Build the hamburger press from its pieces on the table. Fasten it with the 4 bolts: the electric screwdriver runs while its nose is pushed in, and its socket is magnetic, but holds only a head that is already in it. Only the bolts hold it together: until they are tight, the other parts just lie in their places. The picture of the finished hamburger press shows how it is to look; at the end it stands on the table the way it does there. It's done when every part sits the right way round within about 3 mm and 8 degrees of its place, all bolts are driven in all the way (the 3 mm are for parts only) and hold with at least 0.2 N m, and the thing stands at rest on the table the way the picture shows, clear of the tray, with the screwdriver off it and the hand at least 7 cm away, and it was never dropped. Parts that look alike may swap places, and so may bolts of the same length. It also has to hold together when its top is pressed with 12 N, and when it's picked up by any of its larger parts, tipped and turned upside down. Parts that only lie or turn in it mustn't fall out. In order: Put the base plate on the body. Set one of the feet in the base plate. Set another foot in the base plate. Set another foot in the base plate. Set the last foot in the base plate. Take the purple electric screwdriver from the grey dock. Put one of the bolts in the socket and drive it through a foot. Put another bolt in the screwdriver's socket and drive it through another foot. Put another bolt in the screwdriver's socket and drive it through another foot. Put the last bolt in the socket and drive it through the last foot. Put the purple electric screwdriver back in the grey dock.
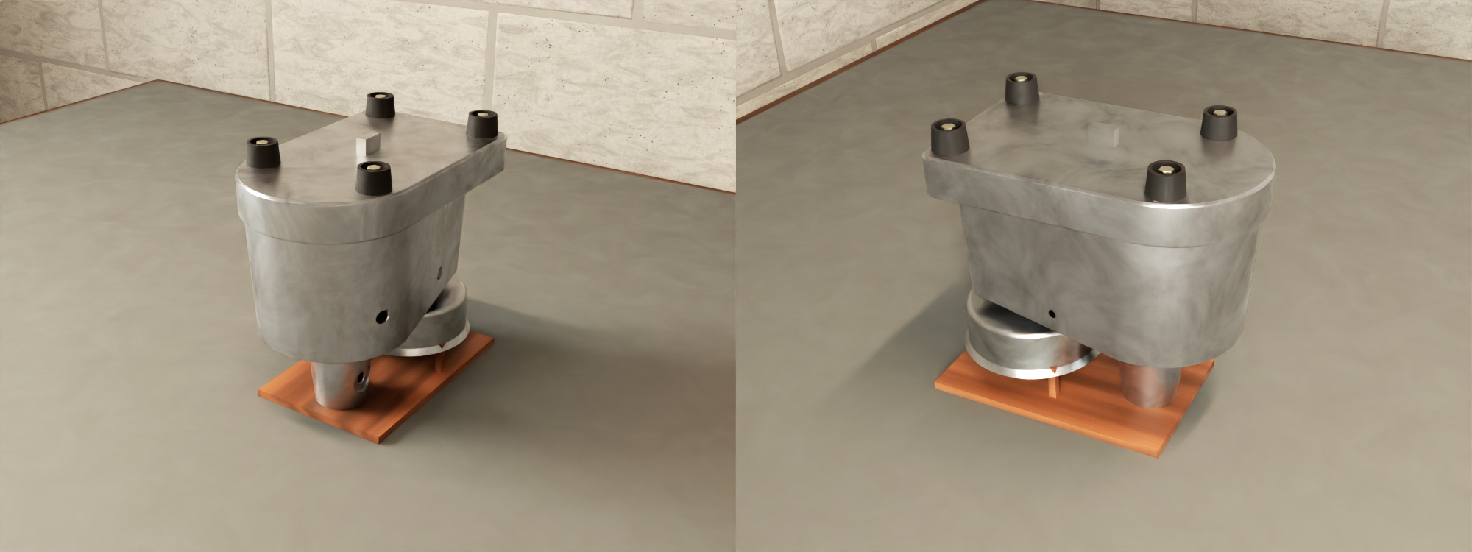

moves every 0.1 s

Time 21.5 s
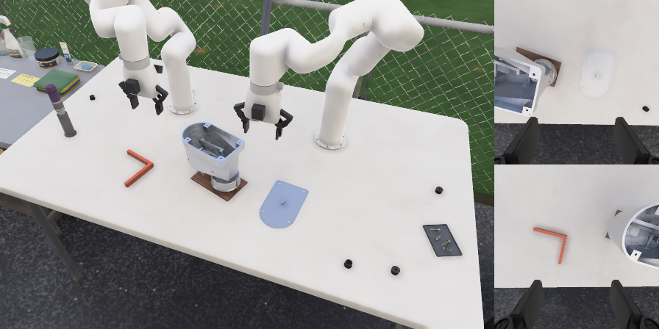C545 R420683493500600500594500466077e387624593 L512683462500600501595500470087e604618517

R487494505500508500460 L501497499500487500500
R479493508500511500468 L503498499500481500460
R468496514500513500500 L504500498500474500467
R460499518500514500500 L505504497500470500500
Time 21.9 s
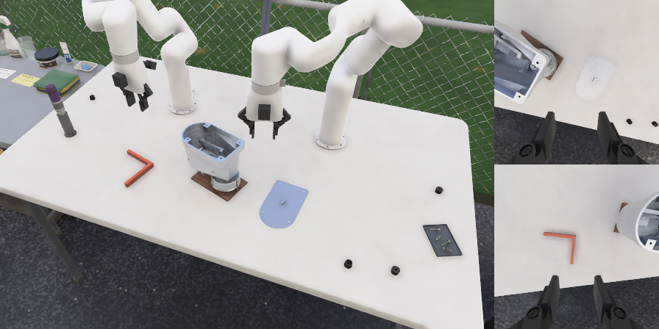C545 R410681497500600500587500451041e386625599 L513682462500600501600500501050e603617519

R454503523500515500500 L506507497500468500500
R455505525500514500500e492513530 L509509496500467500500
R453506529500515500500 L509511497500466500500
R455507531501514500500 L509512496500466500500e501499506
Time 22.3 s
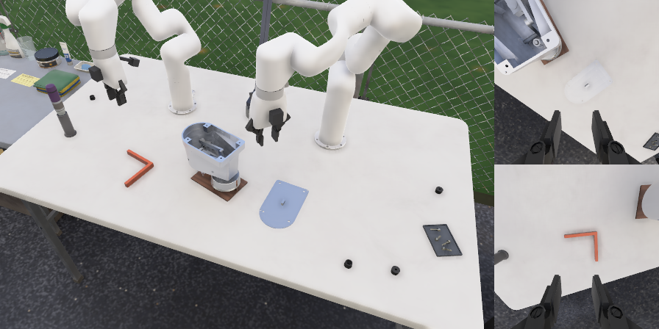C545 R391683508500600499575499433040e383631612 L516686460500600501588500547040e602616523

R459507532501513500500 L509513496500466500500
R458510534501514500500 L509514496500466500500
R459511535500514500500e505516532 L509516496500466500500
R462511536500513501500 L509517496500466500500
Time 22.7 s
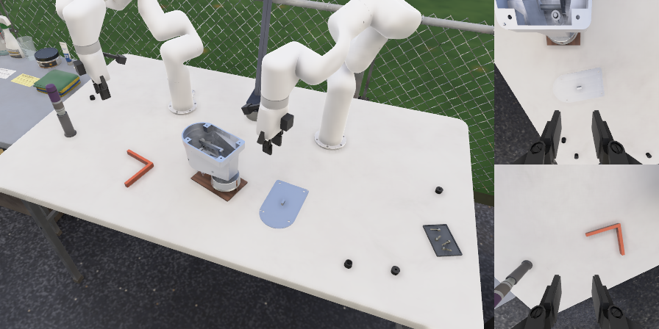C545 R374687522500600499560499420040e384636625 L520692459500600501555499583040e601616526

R461513537500513501500 L510518496500466500500
R464515536500513500500 L509518496499467501500
R463516538501513500500e511514525 L509520496500467500500
R465515538501513500500 L509522497500467500500
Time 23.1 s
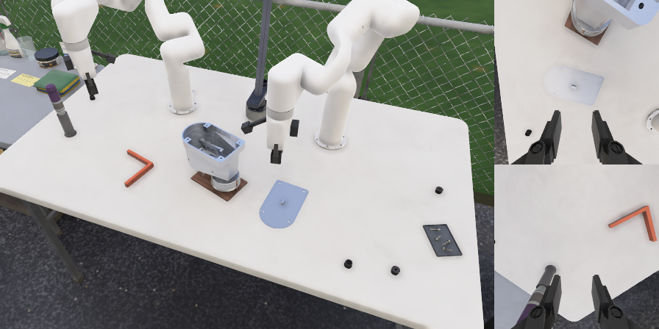C545 R359693538500600500545500411040e389642637 L524700457500600501510499599040e600615529

R466517541500513500500 L509523497500466500500e496499502
R468517542500513501500 L509524496499466500500
R469518544500513501500 L509526496500466500500
R470517543500513500500 L509529497500467500500
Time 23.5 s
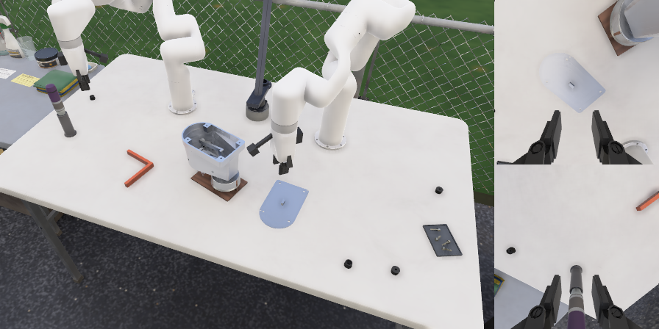C545 R345701555500600499527499404040e396647646 L528711456500600501462499593040e596614529

R472519542500513500500 L509529496499468500500
R474520542501513501500e515511514 L507530497499469500500
R476522544501513500500 L506529498499471501500
R477522544500513500500 L505529499500474501500
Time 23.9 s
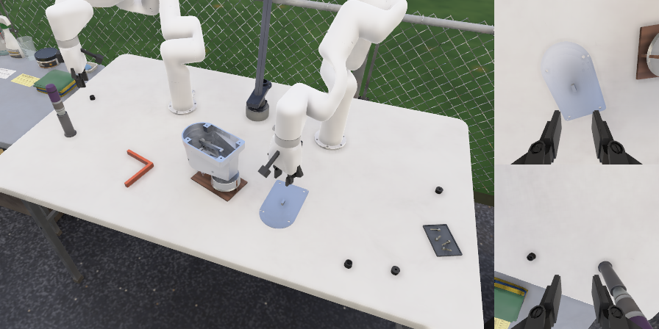C545 R335709573500600500508500400040e402652652 L530723455500600500427500568040e589613529

R478523543500513501500 L504527499500478500500
R480526543500513501500 L503525499500482500500
R483528543500513500500 L502521498499486500500
R485529543500513500500e513512509 L502518499499490500500
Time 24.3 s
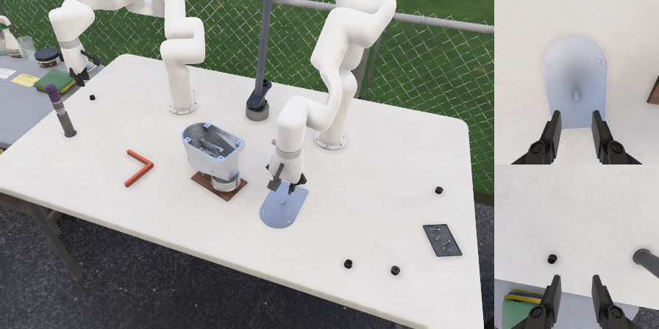C545 R327720591500600500490500401040e409655656 L531733455500600500412500548040e580613527

R489530536500512501500 L500512499499494500500
R491532532500512501500 L500508499500496501500
R493530524500510500500 L499503500500498501500
R495526518501508500500
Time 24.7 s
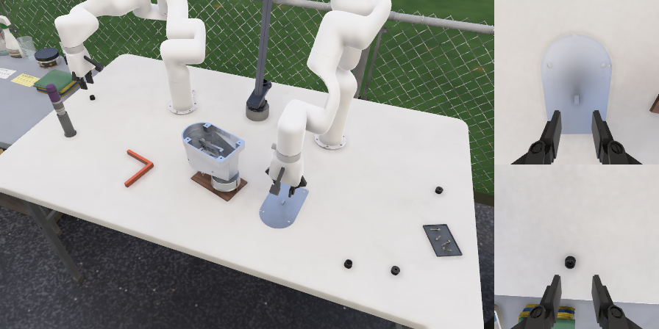C545 R323733603500600500474500403040e412659659 L531736454500600500410500543040e577613526

R496523512501506501500
R498519507500505501500e500509503 L500500500
R499514503
R500509501500502500500
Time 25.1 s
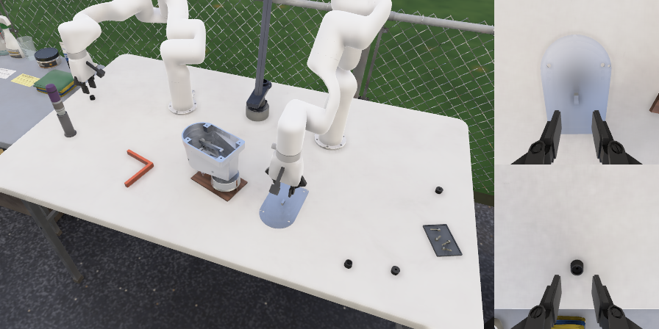C545 R322740606500600500468500405040e412662660 L531736454499600500410499544040e577613526

R500504499
hold
hold
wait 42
L500501500500500500484
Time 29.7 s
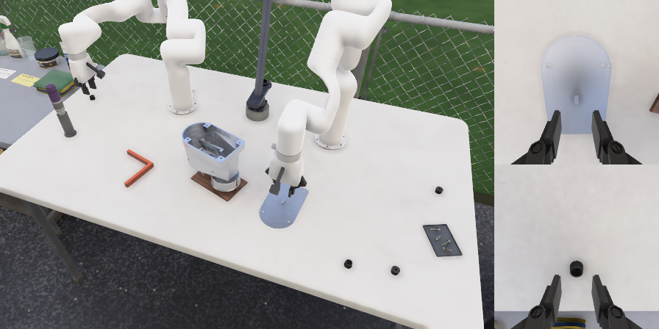C545 R322741606500600500468500405040e412662660 L531736454499600500410500544040e577613526

L500504500
L500508500
L500514500500499500500
L500517500
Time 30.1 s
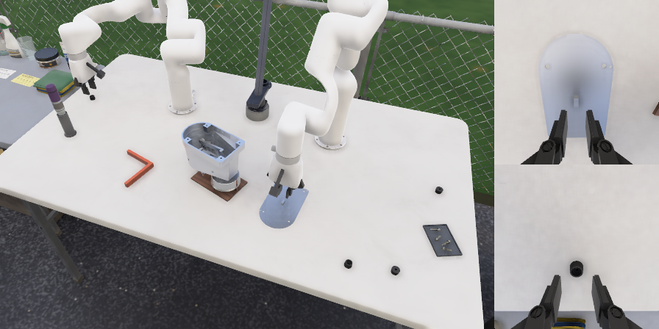C545 R322741606500600500468500405040e412662660 L531739454499600500410499543024e573614525

L500517500
L499515499
L499513499
L500512500
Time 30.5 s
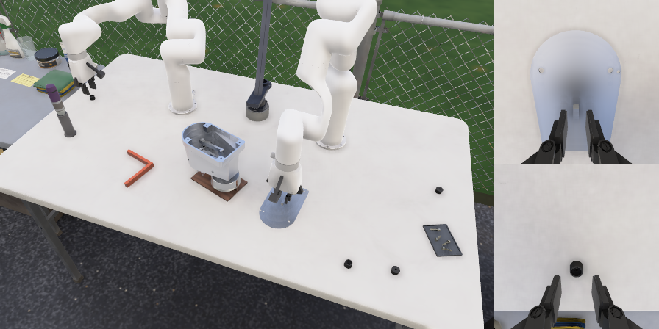C545 R322741606500600500468500405040e412662660 L531745454500600500410500543024e566616523

L501510500
L501508500
L500505499
L499503500
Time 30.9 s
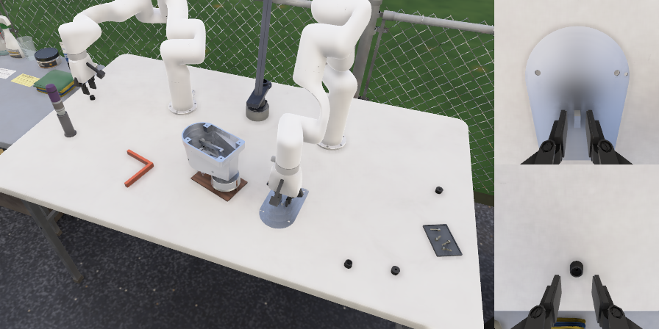C545 R322741606500600500468500405040e412662660 L531749454500600500410500543024e562617522

hold
hold
L500500500500500500476
hold
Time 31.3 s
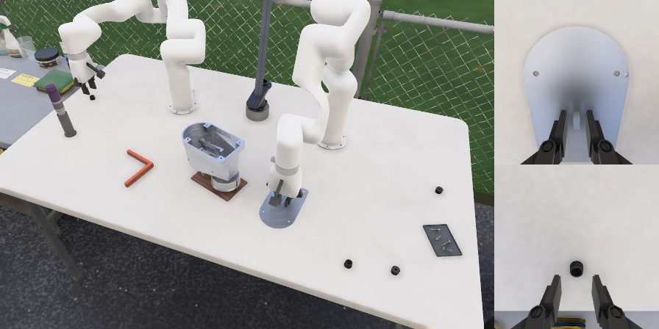C545 R322741606500600500468500405040e412662660 L531749454500600500410500543024e562617522

hold
hold
hold
hold
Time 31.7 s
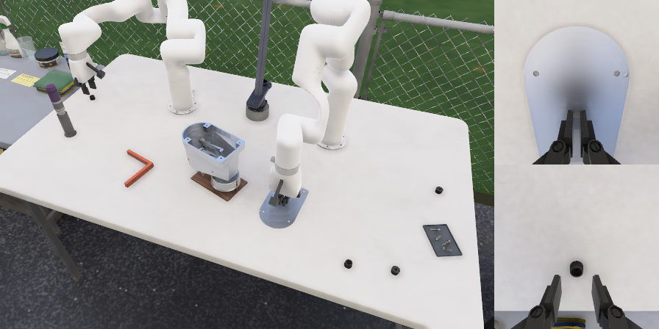C545 R322741606500600500468500405040e412662660 L531749454500600500410500543008e562617522

hold
hold
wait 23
L500497500
L500493500
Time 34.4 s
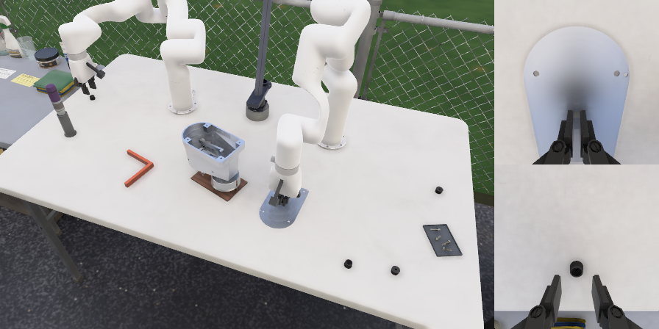C545 R322741606500600500468500405040e412662660 L531749454500600500410500543008e562617522

L500486499
L499479499500501500500
L498471499500503500500
L497462498500505500500
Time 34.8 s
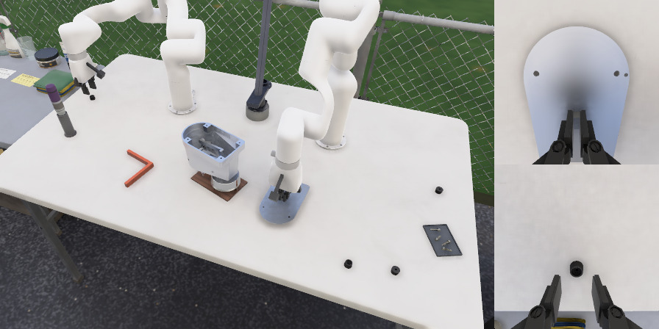C545 R322741606500600500468500405040e412662660 L531742454500600500410500545008e570615525

L493453497500508500500
L488447497500510500500
L483444497500513500500e530499505
L481445496500514500500
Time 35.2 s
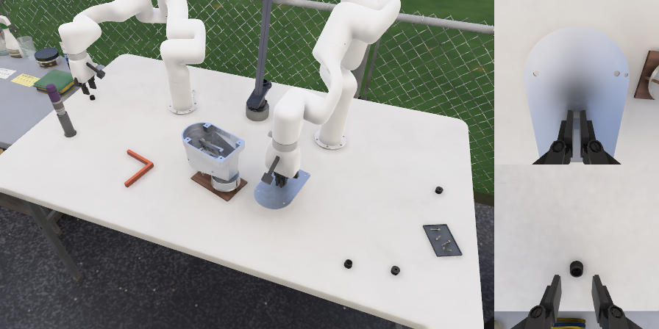C545 R322741606500600500468500405040e412662660 L527722453500600500417500556008e585613528

L476446496500517500500
L471450496501519500500
L466455498501521500500
L463459499500522500500
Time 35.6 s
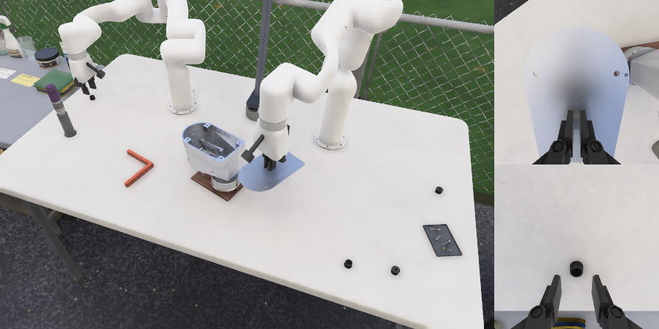C545 R322741606500600500468500405040e412662660 L517701452499600501435499576008e585613528

L460464501499524500500
L459471503500525500500
L456476506500527500500
L456480509500527500500
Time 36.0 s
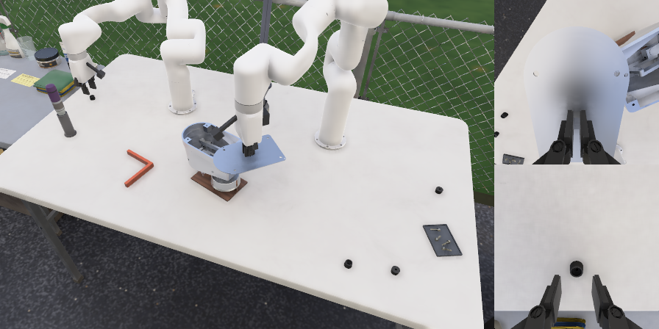C545 R322741606500600500468500405040e412662660 L500689453499600500466499594008e574613528

L456485513500528500500
L457491516500528500500
L457497520500529500500
L460502524500528500500e477506505
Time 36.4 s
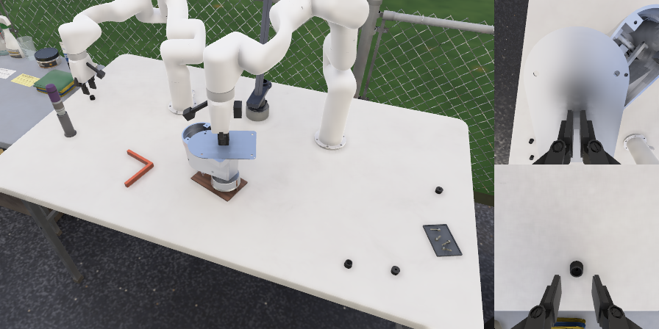C545 R322741606500600500468500405040e412662660 L482685459500600501507499600008e562616528

L465506524500527500500
L468510525500525501500
L475514522500521501500
L481515518500518501500
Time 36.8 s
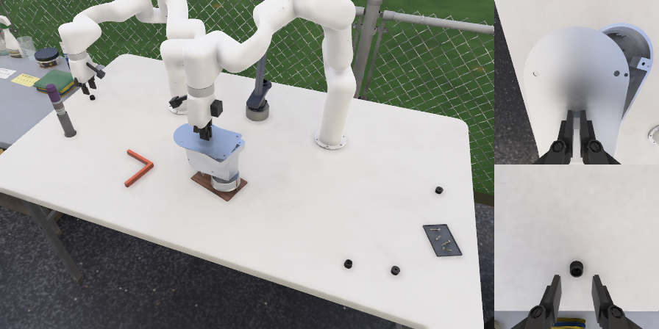C545 R322741606500600500468500405040e412662660 L468689469500600501542499591008e555618530

L487516514500515500500
L492516509500512500500
L496513506500509500500
L498509502500506500500
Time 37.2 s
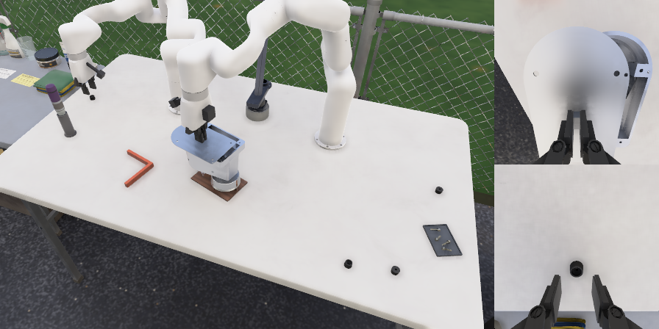C545 R322741606500600500468500405040e412662660 L464696473500600501558499581008e553619530

L499505501500503500500
hold
hold
hold
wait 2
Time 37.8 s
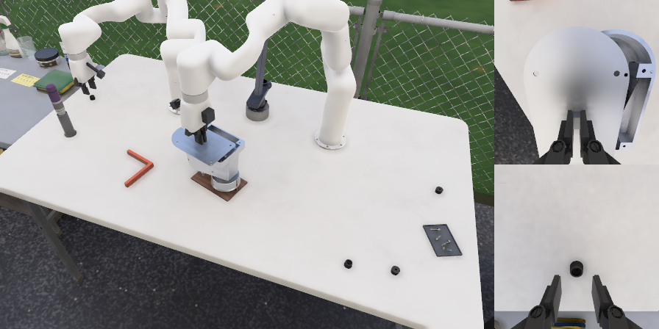C545 R322741606500600500468500405040e412662660 L464698474500600501560499580008e553619530

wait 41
L501499501
L503500503
L504501506
L507501510
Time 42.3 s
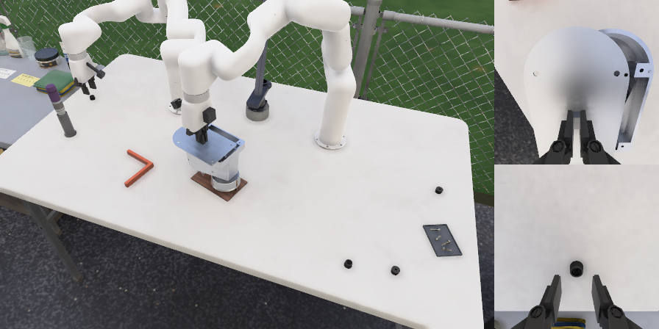C545 R322741606500600500468500405040e412662660 L465698475500600501560499580008e554619530

L509501513
L509500512500501501500
L508502511
L508501510
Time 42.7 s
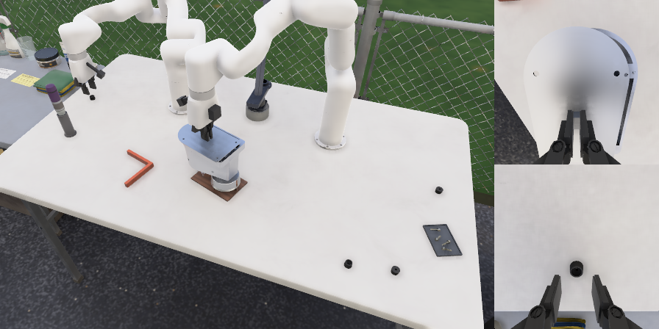C545 R322741606500600500468500405040e412662660 L469699479500600501561500579008e560616531

L507501509
L505502506
L503504503
L501504502
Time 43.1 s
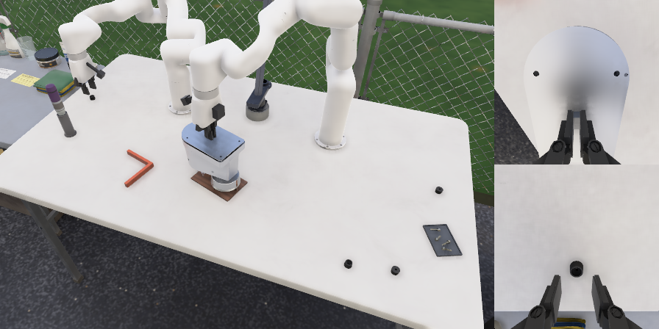C545 R322741606500600500468500405040e412662660 L471701482500600501561499579008e562616532

L500503501
L500502500
L500501500
L500500500
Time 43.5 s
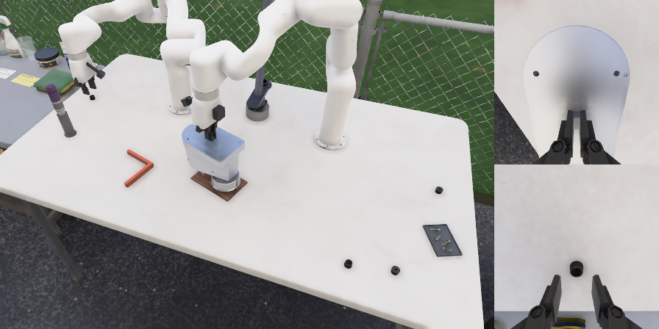C545 R322741606500600500468500405040e412662660 L471702482500600501561499579008e562616532

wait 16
L500500500500500500514
hold
hold
hold
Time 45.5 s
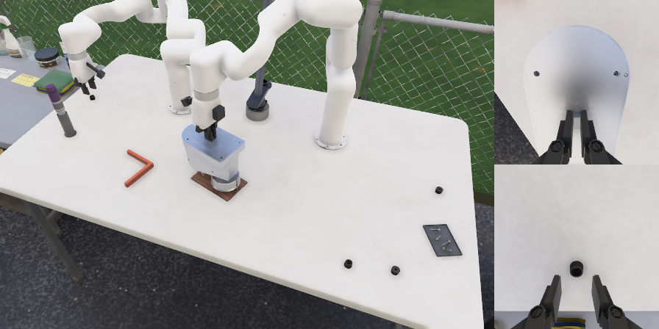C545 R322741606500600500468500405040e412662660 L471702482500600501561500579014e562616532

hold
hold
hold
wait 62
R500501500500500500494
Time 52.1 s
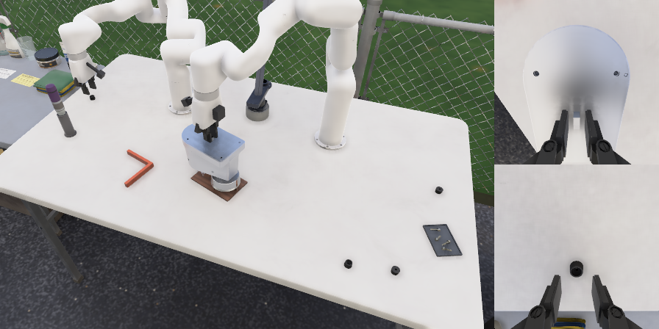C545 R322741606500600500468500405040e412662660 L471702482500600501561499579022e562616532

R500504500
R500508500
R500512500
R500514500
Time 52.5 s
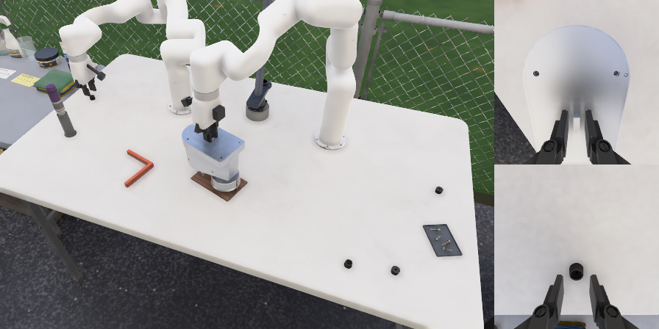C545 R322744606500600500468500405034e411663660 L471702482500600501561499579022e562616532

R500513500
R500511500
R501509500
R501508499
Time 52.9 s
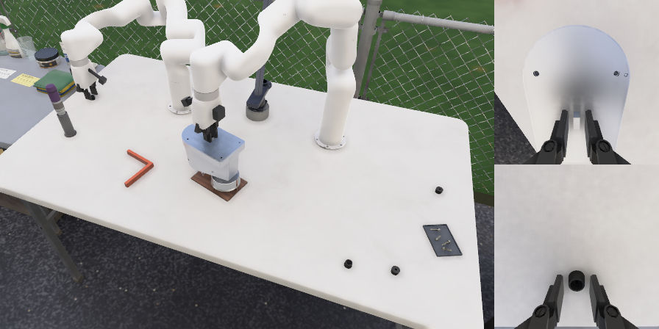C545 R322748606500600500467500405034e410665660 L471702482500600501561499579022e562616532

R500505500
R500503500
hold
hold
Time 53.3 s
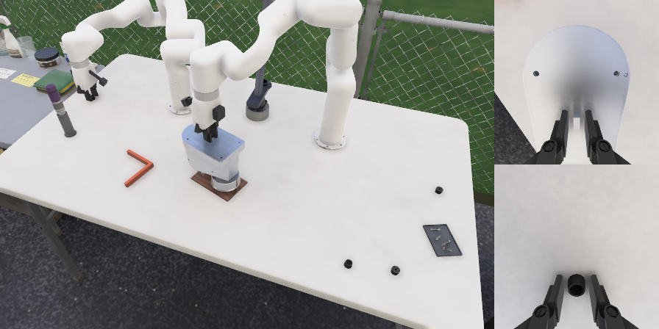C545 R322750606500600500468500405034e410665660 L471702482500600501561499579022e562616532

R500500500500500500466
hold
hold
hold
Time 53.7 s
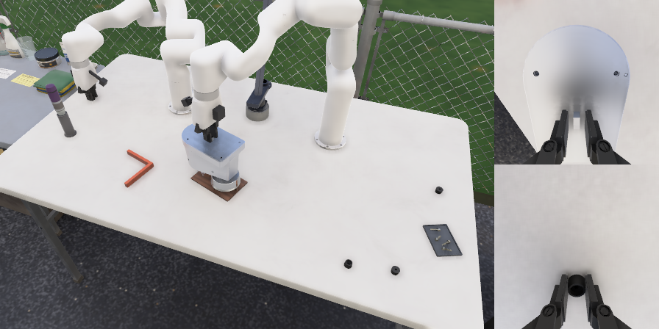C545 R322750606500600500468500405022e410665661 L471702482500600501561499579022e562616532

hold
hold
hold
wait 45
R500497500 L500497500
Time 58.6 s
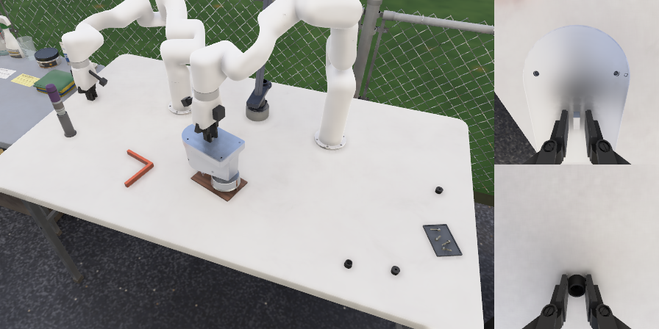C545 R322750606500600500468500405022e410665661 L471702482500600501561499579022e562616532

R500492500 L500493500500500500518
R500483500 L501487498500499500500
R502474499500499500500e506493499 L503485494500498500500
R503463495 L509486484500497500500
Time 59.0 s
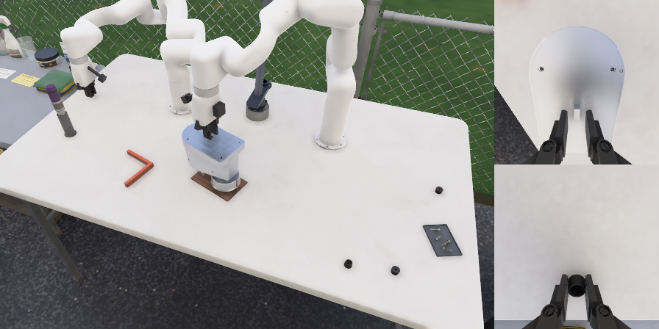C545 R323744605500600500468500405022e412663660 L471698482500600501560499580027e563615531

R504454489500498500500 L517490473500496500500
R506449482500497500500e502484494 L526496463500495500500
R511450479500497499500 L531499458500495500500
R515454473500497499500 L534501457500495500500
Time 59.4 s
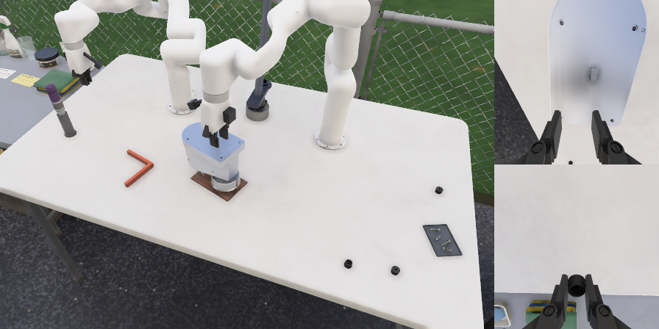C545 R326724599499600500471499404022e414657658 L481695468500600501555500584040e566615529

R517456467500497499500 L535502457500495500500
R519461463500496499500e493487492 L536503458500496500500
R521464461500496499500 L538505458500496499500
R523468460500496499500 L538505459500495500500
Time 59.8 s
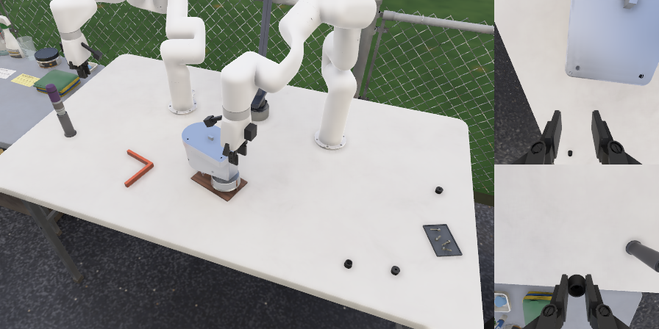C545 R333707585499600500476500403022e413651655 L496696450500600501549500587040e568615527

R524469458500496499500 L538505462500495500500
R527472457500496499500 L542506462500495500500
R528476457500496499500e487488488 L543507464500496500500e497502495
R529479457500496500500 L543508466499496500500
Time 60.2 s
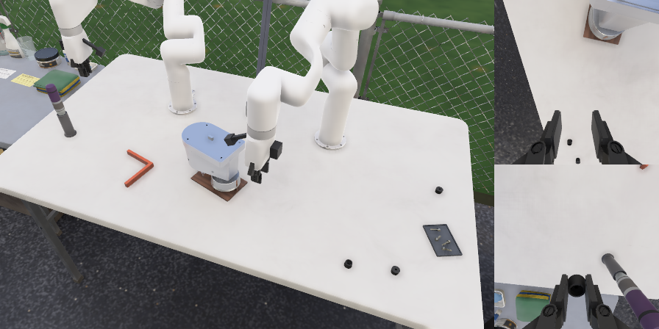C545 R344696568500600500481500402022e409645650 L513699435500600501543499590040e567615524

R531480458500496500500 L544509469499496500500
R533482458500496500500 L544510470500496500500
R534485459500496499500 L545510470500496500500
R535488459500496499500e487487483 L544509470500496500500
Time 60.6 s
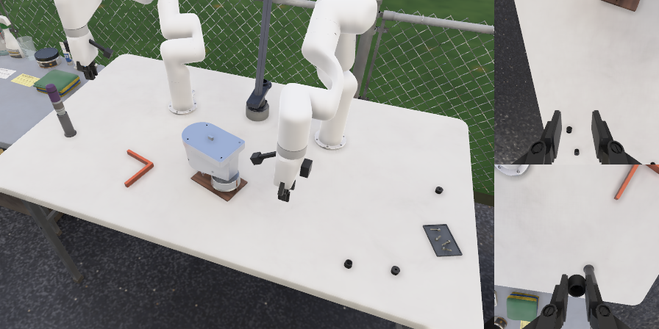C545 R358688550499600501487500401022e405639644 L531703422499600501538500592040e565617520

R535489458499496499500 L546511471500496500500
R537491459499496500500 L547513472500496500500e490508484
R539491460500496500500 L548513473499496500500
R541493461500496500500 L548514475499496500500
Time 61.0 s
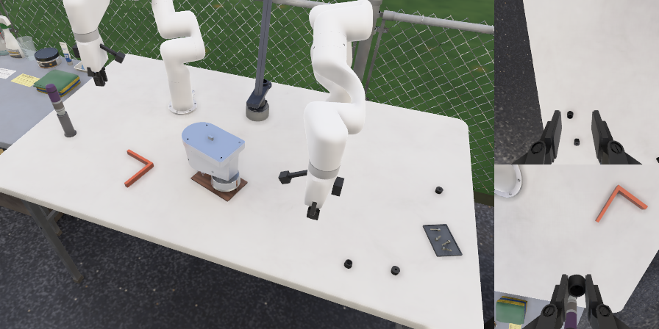C545 R373684533499600500493500400022e400633635 L550708410499600501533499594040e562620513

R543495461499496499500 L550515475499496500500
R544496462499496499500e495485473 L549516477500496500500
R543496463499496500500 L548516480500495500500
R542497465500496500500 L548516482500496500500e499513477
